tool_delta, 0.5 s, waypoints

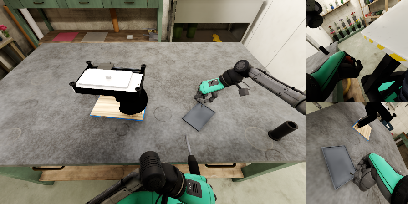R 249 494 410, 2 100 -1, -99 3 15, 0, tips 17 38 106, 19 57 108, 6 43 74, -10 41 66, -21 39 60. L 131 478 -3, 17 95 -25, -98 20 8, 0, tips 36 -64 103, 20 -37 69, 5 -35 69, -9 -33 63, -22 -32 59. Base. Camera 529, 0 77 64, 100 0 0

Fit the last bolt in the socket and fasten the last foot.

R500500504501499496500t500499500i500500500m500500500r501500499l500500500 L501500499501500500500t499499499i501491487m500491492r500489490l501492491 B500501500
